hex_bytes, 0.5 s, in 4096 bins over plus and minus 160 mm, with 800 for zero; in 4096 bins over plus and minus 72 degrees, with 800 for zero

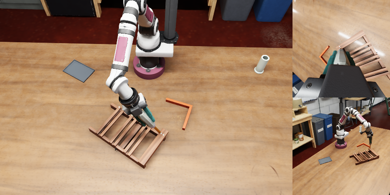R -16 889 474, 39 92 -10, -89 35 -28, 29. Camera 1084, -2 84 55, 100 3 0

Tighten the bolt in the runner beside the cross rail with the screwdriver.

6D26FA77E6867F7781FFF
